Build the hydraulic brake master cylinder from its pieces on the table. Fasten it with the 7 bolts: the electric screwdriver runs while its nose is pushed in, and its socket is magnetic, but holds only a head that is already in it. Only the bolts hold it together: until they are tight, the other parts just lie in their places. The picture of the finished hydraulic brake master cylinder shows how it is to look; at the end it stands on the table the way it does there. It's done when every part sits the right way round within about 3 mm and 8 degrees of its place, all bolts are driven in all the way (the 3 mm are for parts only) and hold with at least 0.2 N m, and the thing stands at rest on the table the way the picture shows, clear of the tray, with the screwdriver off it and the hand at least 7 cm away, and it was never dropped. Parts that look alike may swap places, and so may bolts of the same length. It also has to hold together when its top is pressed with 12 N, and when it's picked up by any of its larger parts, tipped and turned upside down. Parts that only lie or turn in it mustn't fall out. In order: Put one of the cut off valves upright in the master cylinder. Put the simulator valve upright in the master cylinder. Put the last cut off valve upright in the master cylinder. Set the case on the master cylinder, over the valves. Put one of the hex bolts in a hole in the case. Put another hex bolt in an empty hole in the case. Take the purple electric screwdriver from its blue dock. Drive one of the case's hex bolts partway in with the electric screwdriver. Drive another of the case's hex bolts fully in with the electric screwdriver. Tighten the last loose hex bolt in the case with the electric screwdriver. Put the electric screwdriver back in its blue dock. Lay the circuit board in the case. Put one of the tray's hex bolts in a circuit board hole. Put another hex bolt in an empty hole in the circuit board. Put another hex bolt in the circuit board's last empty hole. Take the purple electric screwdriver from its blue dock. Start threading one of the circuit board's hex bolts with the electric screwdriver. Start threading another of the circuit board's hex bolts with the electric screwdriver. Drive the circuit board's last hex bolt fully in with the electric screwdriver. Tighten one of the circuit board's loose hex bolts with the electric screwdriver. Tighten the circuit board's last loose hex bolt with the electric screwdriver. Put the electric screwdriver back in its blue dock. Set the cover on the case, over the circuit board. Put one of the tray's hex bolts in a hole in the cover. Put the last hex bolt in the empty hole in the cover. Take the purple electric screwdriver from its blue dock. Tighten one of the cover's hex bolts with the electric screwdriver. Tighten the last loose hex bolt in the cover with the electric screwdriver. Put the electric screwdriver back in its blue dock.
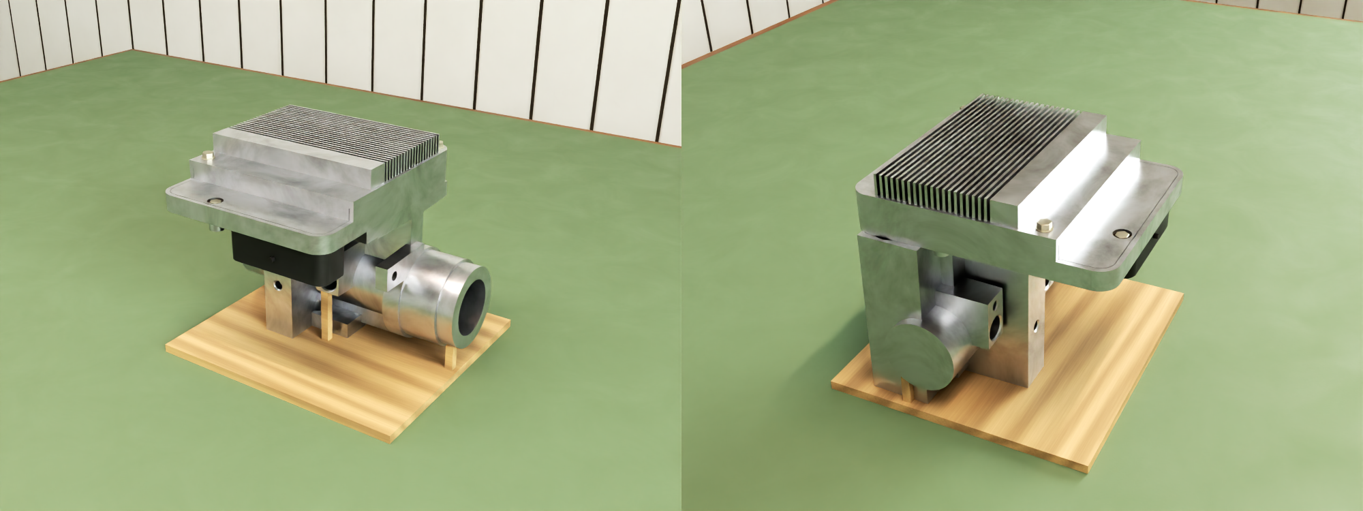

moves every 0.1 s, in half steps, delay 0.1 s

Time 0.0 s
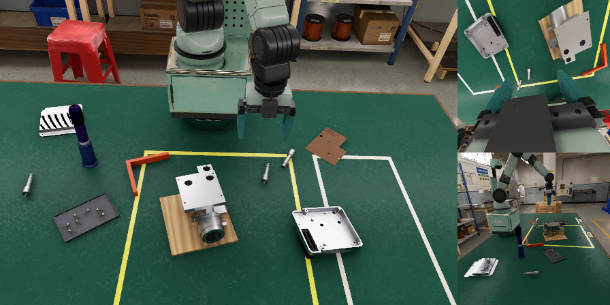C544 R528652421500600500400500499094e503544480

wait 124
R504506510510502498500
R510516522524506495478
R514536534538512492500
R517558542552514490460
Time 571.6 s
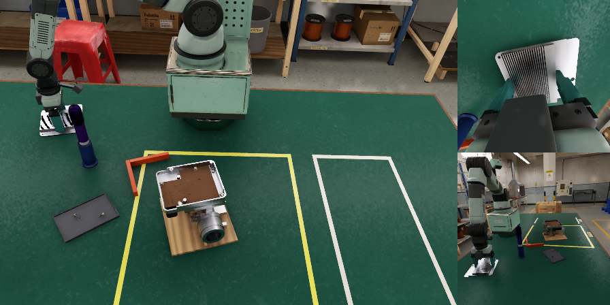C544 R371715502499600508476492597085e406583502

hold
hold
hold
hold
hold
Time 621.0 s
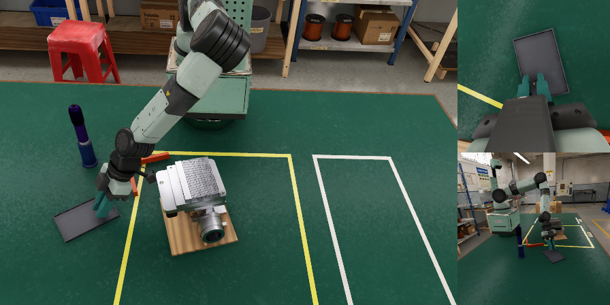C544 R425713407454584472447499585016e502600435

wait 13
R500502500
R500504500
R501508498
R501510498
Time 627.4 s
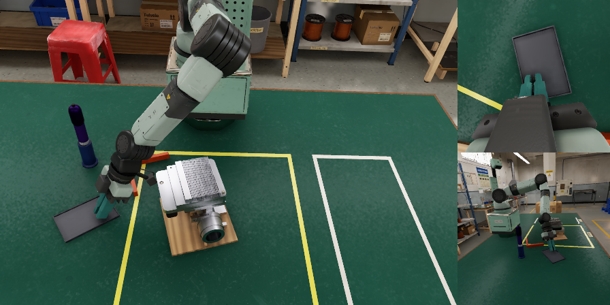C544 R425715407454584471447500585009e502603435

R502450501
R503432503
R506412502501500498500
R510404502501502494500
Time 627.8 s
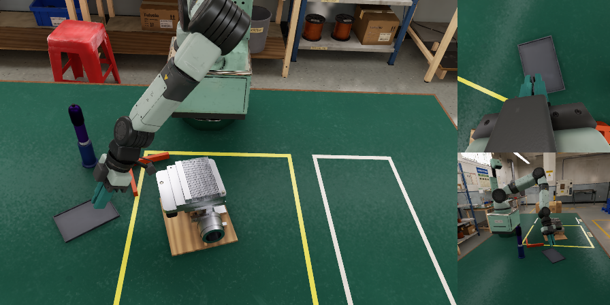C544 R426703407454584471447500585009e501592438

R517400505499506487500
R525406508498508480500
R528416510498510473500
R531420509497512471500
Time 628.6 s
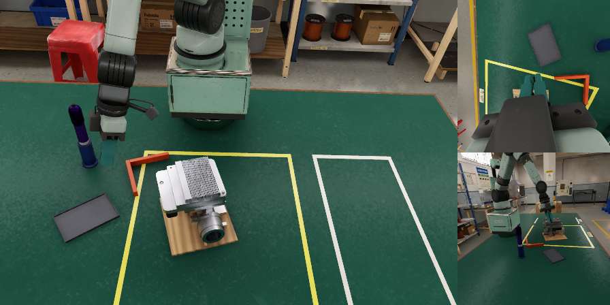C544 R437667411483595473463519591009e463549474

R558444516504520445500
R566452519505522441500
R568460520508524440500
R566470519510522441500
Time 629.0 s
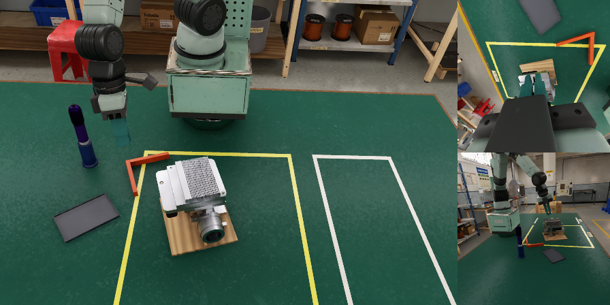C544 R450656416516596477487525596009e453545488

R564478518512522440500
R566492517517522440500
R566506517519520441500
R565530521517518449500
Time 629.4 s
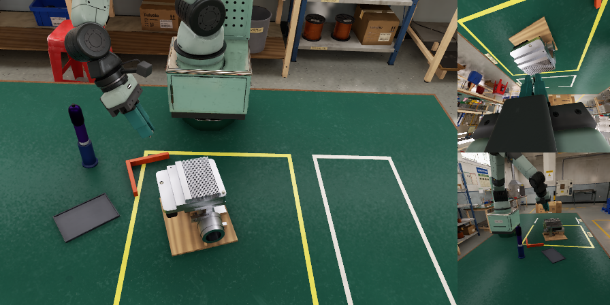C544 R464653420552584481512515598009e443548492

R562556522516514457500
R549576517512508472500
R527580509
R513568505e463552475
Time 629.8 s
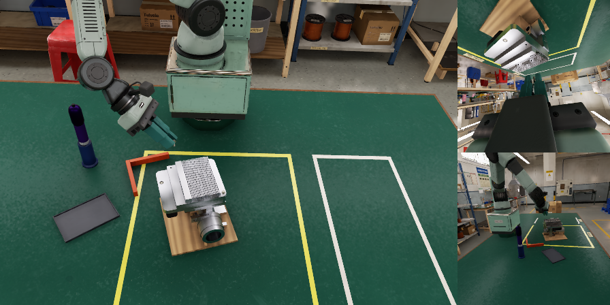C544 R475665424570569484522500597009e430561486

R504546502500500500500
R500528500
R500524500
R500516500
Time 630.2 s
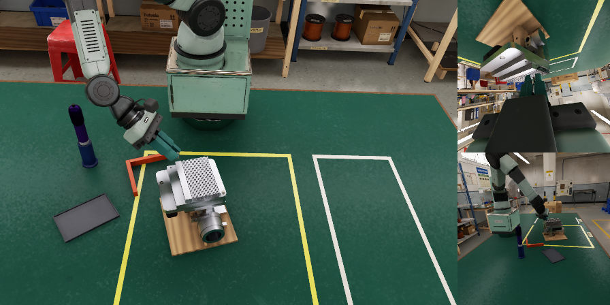C544 R476675424571569484522500597009e424569482

R498506499
hold
hold
hold
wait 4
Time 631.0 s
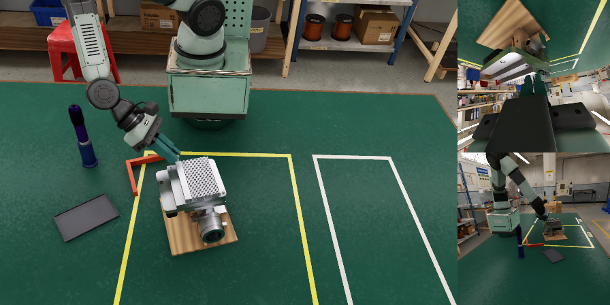C544 R476676424570569484522500597009e423571482

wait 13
R500504500
R500508500
R500510500
R502508501
R502506501
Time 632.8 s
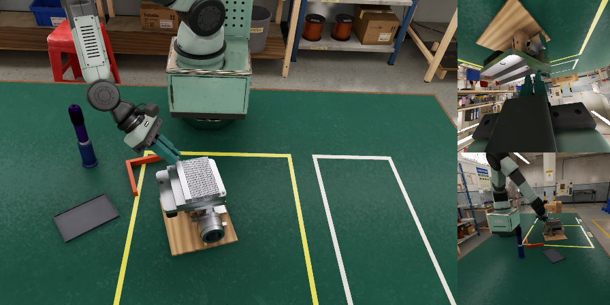C544 R476678424570569484522500597009e423572481

R500504500
R500504500
R500500500
hold
hold
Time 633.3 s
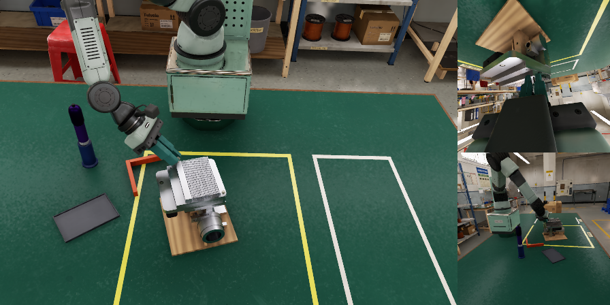C544 R476678424571569484522500597009e422572481

hold
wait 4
R500500500500500500512
hold
hold
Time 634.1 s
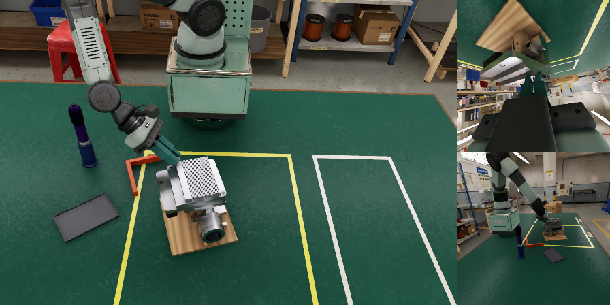C544 R476678424570569484522500597013e422572481

hold
hold
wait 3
R500500500501500503500
R498500499502500510500
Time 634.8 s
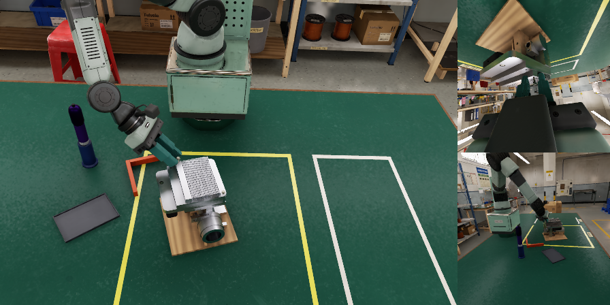C544 R476678424570569484522500597021e422572481

R497500501505500519500
R497500501506500527500
R497500501508500532500
R499498502509500534500
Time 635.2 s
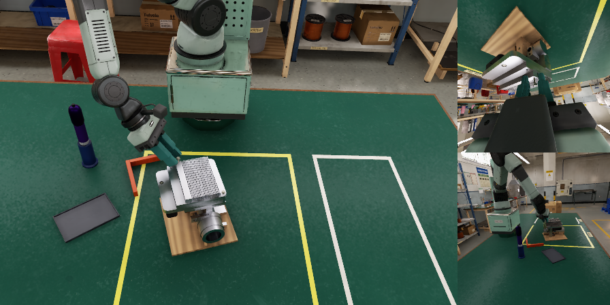C544 R476678424559580487523500597021e430566478

R499498502509500536500
R497498501508500538500
R497498501509500536500
R498498499510500537500
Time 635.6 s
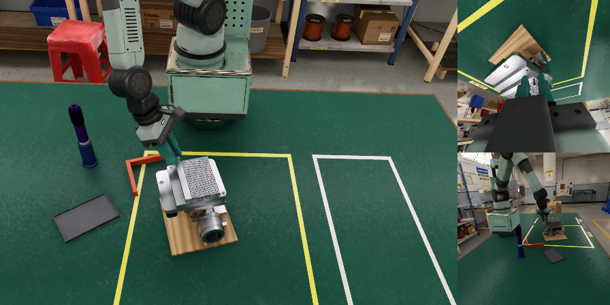C544 R475678425535593492523500597021e449555473

R498498499510500537500
R498496499507500534500
R498496499506500531500
R500498500505500524500
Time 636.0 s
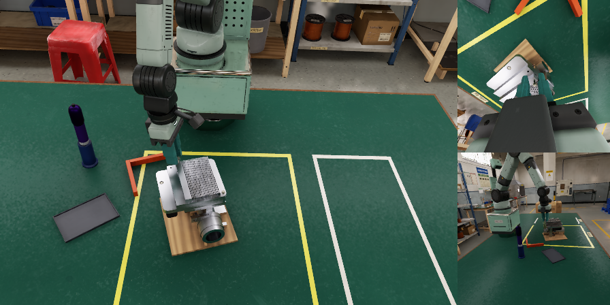C544 R475677425511599498523499597021e471550469

R500498500505500515500
hold
hold
hold
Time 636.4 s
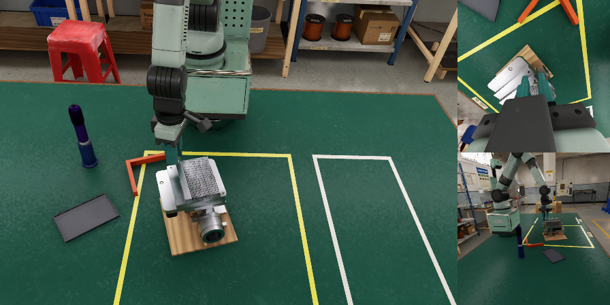C544 R475677425501600501523499597021e480550468

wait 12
R500500500500500500497
hold
hold
R500500500500500500497
hold
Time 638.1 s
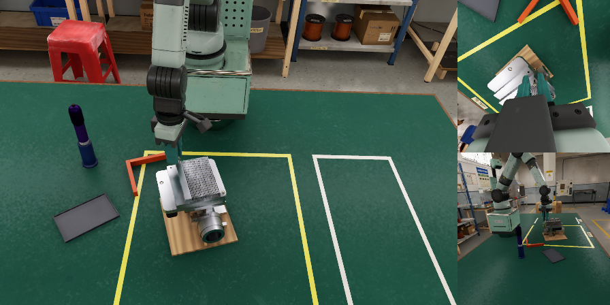C544 R475677425501600501523499597015e480550468

R500500500500500500497
hold
R500500500500500500497
hold
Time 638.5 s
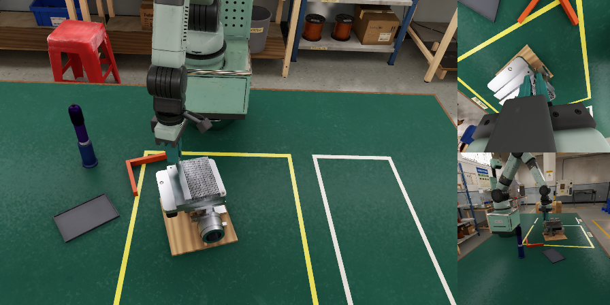C544 R475677425501600501523499597009e480550468

R500500500500500500497
hold
hold
hold
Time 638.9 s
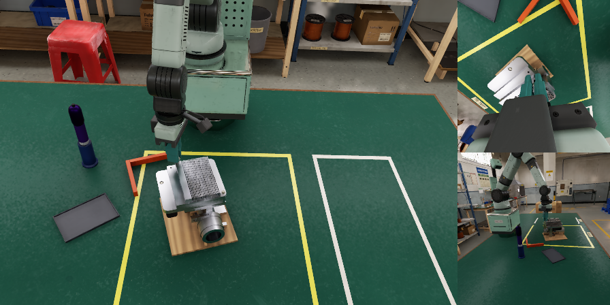C544 R475677425501600501523499597008e480550468

hold
hold
hold
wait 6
R500494500
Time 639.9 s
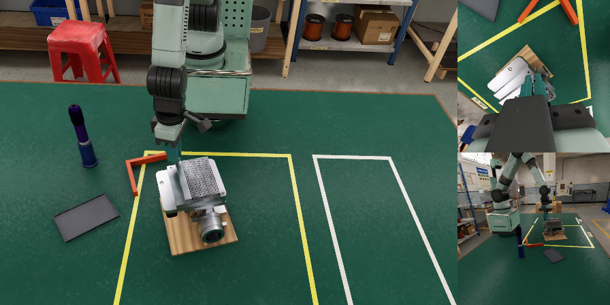C544 R475677425501600501523499597008e480550468

R500482500
R493472497500488500500
R483466493498470499500
R478482491498464499500
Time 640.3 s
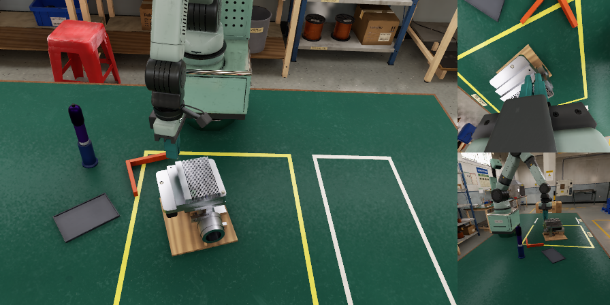C544 R474673424501600501517499599008e480548470

R479512489498470499500
R483532493500480500500
R493530497
R501524498
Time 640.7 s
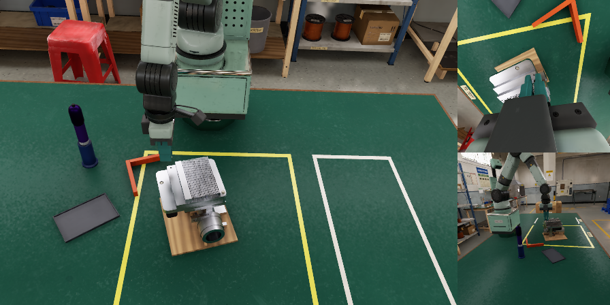C544 R470675422502600500497500600008e476549469

R502520501
R500516500
R500508500
hold
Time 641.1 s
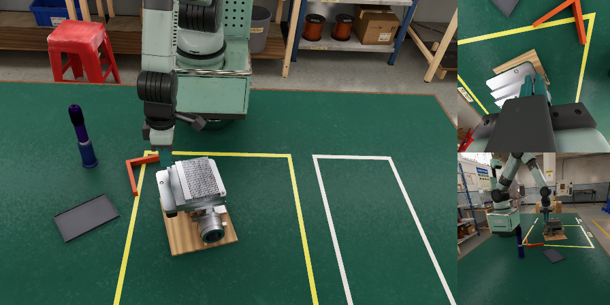C544 R470679422501600500497500600008e475552466

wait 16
R498502499
R499504497
R501506498
hold
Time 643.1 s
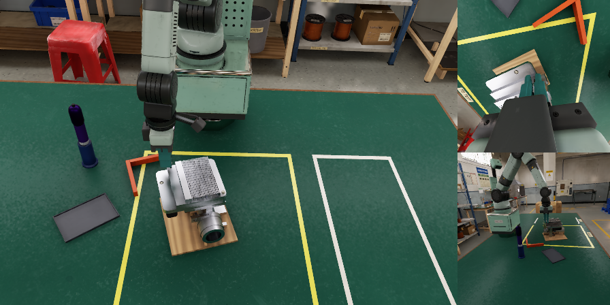C544 R470680422501600500497500600008e475552466

hold
R500500500
hold
R500502500
R498502499
hold
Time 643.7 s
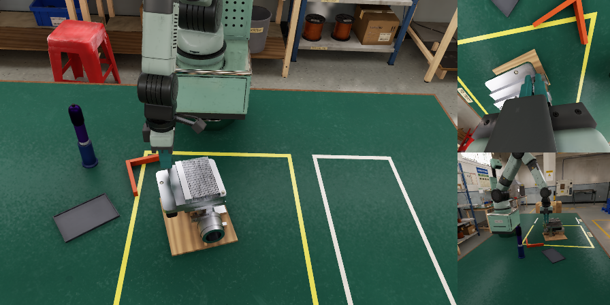C544 R470681422501600500497500600008e475553465

R501500498
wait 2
R500500500
hold
R500502500
R500504500
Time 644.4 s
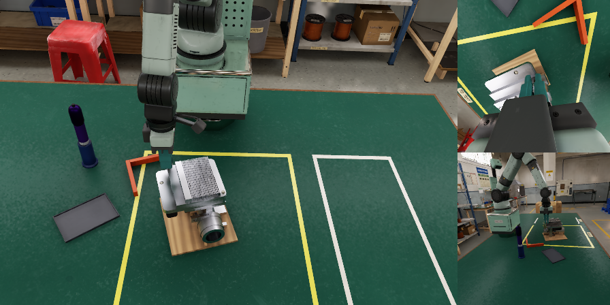C544 R470681422501600500497500600008e475553465

R500506500
R498508499
R498508499
hold
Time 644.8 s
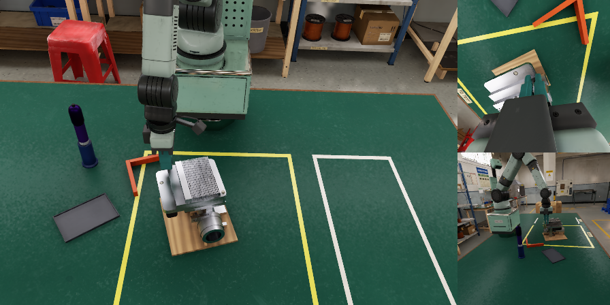C544 R470682422501600500497500600008e475553464

hold
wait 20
R498500499500500500505
hold
hold
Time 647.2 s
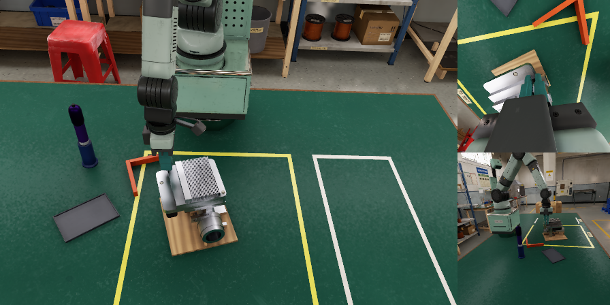C544 R470682422502600500497500600008e474554464

R500500500
hold
hold
hold
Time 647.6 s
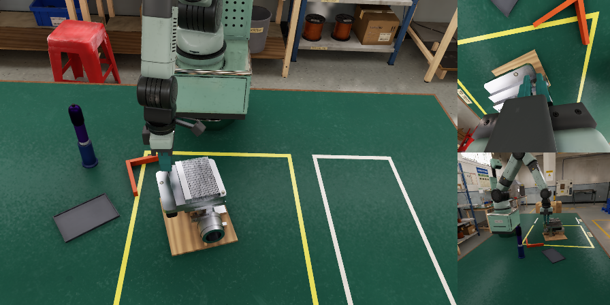C544 R470682422502600500497500600013e474554464

hold
R500498500
R500488500
R500476500
R500470500
R500472500500500500517
